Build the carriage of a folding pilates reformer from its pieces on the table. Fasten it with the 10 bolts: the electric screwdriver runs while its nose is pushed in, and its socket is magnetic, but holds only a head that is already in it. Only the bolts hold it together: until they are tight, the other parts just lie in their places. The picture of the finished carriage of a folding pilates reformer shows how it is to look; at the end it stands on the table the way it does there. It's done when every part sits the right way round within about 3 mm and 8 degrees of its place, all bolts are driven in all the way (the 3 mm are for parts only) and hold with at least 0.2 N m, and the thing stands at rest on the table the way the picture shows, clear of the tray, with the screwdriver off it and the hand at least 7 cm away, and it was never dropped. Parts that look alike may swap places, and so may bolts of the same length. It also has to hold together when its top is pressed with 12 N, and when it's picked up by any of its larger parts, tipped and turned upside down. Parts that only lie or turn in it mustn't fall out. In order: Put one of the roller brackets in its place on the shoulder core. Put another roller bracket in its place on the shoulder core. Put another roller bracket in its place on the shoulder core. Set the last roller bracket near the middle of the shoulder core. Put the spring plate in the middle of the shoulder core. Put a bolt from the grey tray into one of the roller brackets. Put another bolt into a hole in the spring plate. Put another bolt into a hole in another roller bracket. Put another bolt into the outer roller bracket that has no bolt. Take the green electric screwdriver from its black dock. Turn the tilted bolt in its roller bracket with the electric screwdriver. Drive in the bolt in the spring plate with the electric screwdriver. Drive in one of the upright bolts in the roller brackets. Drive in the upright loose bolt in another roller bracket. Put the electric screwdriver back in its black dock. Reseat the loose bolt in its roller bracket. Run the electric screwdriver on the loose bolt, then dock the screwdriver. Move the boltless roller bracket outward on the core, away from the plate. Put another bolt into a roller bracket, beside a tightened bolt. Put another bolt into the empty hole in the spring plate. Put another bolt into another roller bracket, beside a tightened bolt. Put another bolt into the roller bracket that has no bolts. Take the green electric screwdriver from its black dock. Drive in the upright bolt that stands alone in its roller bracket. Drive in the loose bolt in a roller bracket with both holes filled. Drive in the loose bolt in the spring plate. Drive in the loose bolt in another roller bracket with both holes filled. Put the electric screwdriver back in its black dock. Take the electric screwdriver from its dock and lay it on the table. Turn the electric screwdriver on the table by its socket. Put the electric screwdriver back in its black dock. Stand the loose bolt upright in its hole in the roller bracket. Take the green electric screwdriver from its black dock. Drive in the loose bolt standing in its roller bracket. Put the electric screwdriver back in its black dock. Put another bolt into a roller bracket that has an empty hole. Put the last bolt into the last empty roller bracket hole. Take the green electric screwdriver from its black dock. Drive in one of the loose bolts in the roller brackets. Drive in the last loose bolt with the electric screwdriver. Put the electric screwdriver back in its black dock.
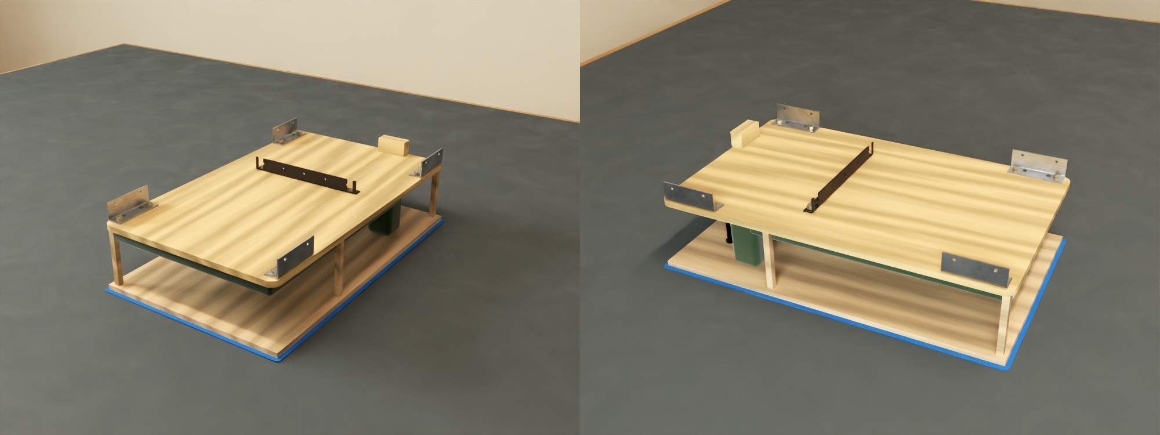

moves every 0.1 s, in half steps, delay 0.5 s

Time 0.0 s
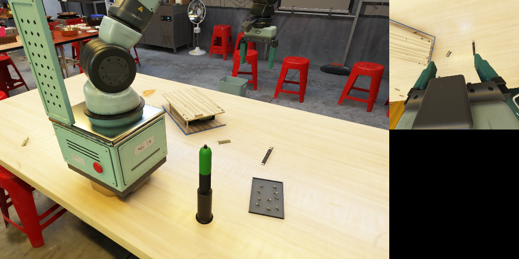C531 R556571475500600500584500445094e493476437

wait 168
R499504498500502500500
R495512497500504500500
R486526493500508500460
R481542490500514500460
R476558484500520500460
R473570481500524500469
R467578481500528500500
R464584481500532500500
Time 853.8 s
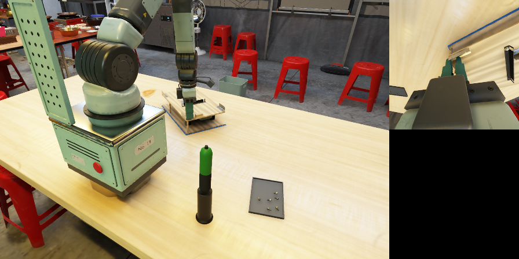C531 R495626479503600495488505599012e484488464

R503482500
R500488500
hold
hold
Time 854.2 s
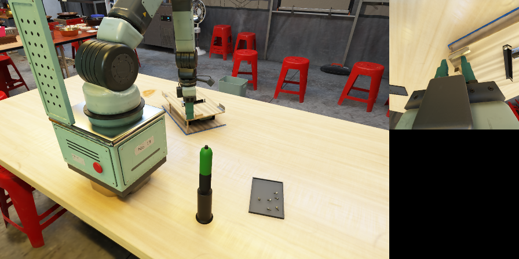C531 R495623479503600495488505599034e484486462

hold
hold
hold
hold
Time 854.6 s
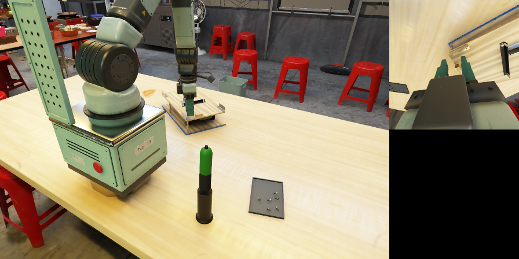C531 R495621479503600495488505599034e483484460

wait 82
R500498500
R501492502
R503484500500502500500
R506472495502506499500
R509458486500510500532
R517442480500514500500
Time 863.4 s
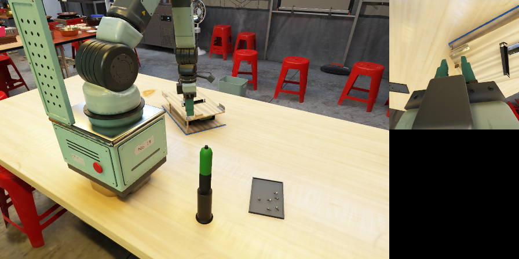C531 R495621479503600495488505599034e483484460

R523432472500520500500
R528428459500526500500
R532428448500532500500
R533434447500534500500
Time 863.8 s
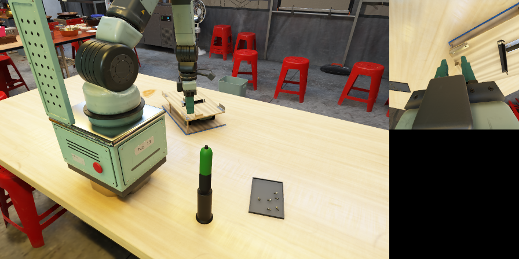C531 R496616479503600496490504599034e482480455

R535438443500536500500
R533442437500536500500
R530446434500536500500
R528450435500536500500
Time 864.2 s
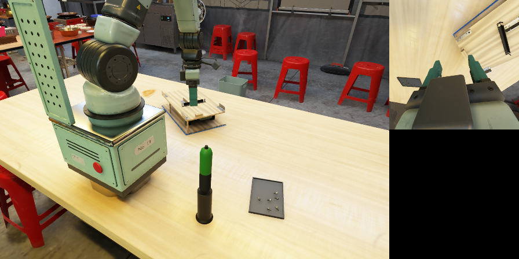C531 R501602472502600496506504600066e480470440

R528456438500534500500
R525458438500536500500
R524460436500536500500
R520464438500534500500
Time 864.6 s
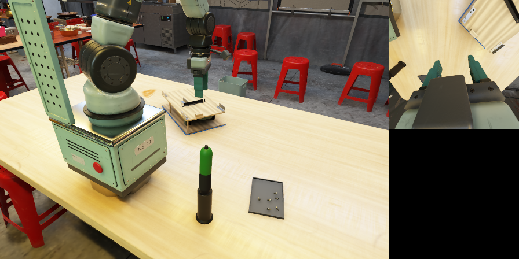C531 R508589459501600496532504595066e473463426

R517466435499536498500
R513468436499536498500
R510472435500534500500
R509474434500534500500
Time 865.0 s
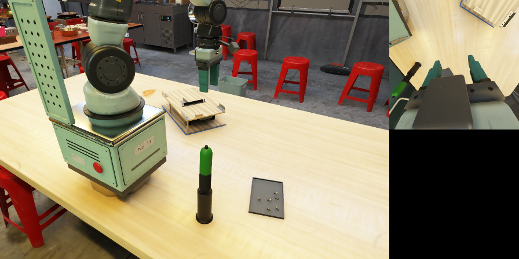C531 R513580447500600496555503583066e467460418

R506476431500536500500
R505478432500536500500
R503484434500536500500
R500488433500536500500
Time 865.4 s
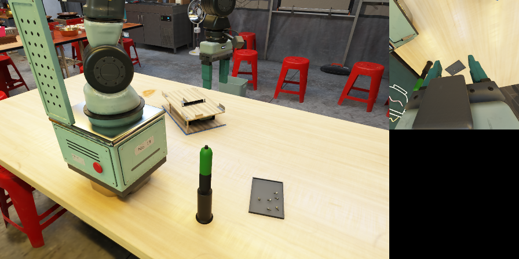C531 R517573433500600497574502567066e460458413

R496492435500536500500
R495496433500534497500
R495498433500534497500
R492502436500534500500
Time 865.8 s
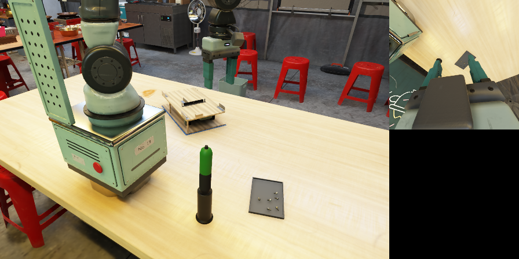C531 R518568419499600497589502546066e456457409

R489506435500536500500
R489508438500536500500
R488510441500536500500
R484510439500536500500
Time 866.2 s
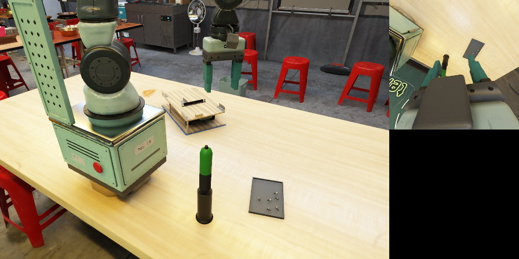C531 R517566405500600498598501522066e453457407

R480514441500534500500
R477522440500534500500
R476530442500534500500
R478532447499534498500
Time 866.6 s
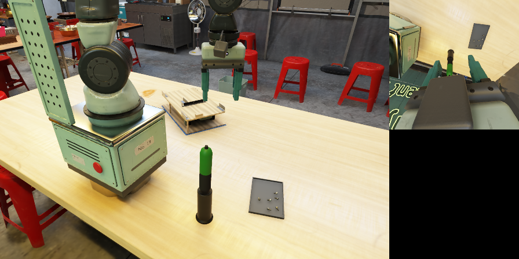C531 R515568392499600499600501496066e454457405

R479532452499532498500
R483532462500528500500
R486530469500522500500
R491522481500516500500
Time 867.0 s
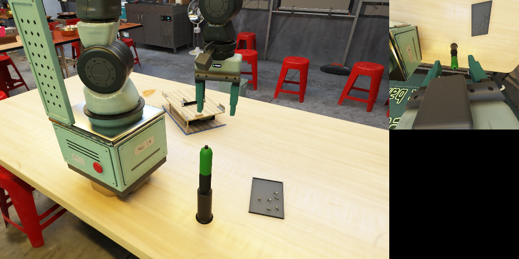C531 R511571379499600500596501471066e457458403

R495514488
R498506494500504500500
hold
hold
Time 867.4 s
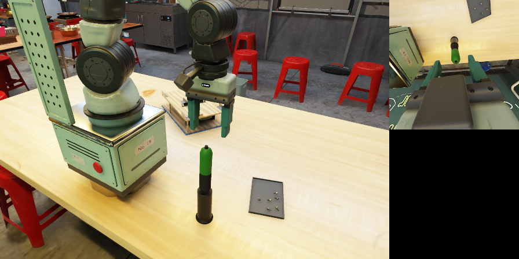C531 R507578370500600500587500451066e464459401

hold
hold
hold
hold
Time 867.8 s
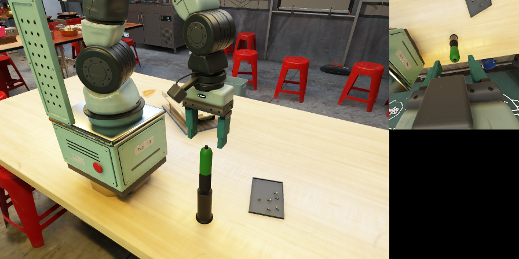C531 R506581368500600500584500445066e466459400

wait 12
R500502500500500500484
R499510498
R499520498
R497538497
R497554497
R496564498
R497564500
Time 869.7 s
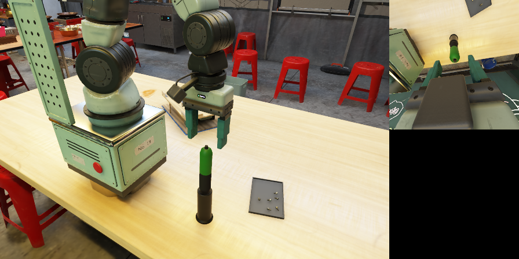C531 R506581368500600500584500446062e466459400

R500556500
R500544500
R501528502
R503514500
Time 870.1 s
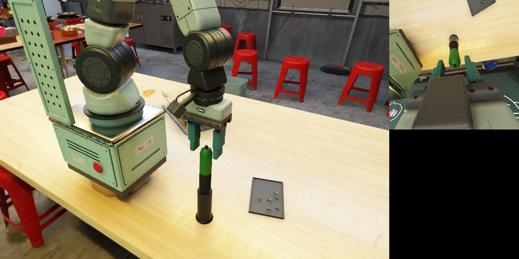C531 R506592367500600500584501446050e477463397

hold
hold
R500500500500500500460
R500500500500500500460
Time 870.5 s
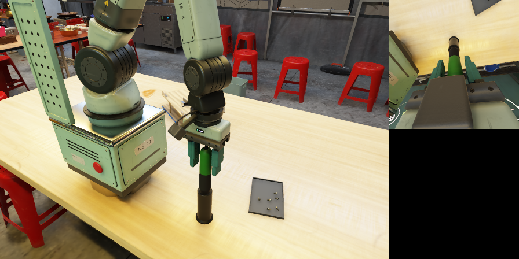C531 R506601367500600500584500446050e485467391

R500500500500500500460
R500500500500500500460
R502500499499500498469
hold
hold
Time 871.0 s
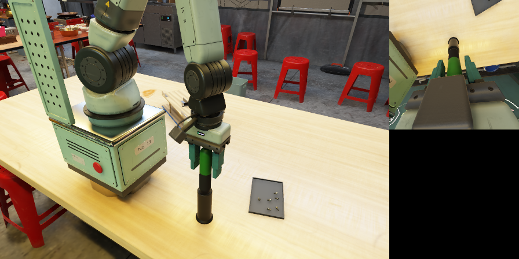C531 R506602367500600500584500446049e486468391

hold
hold
hold
hold
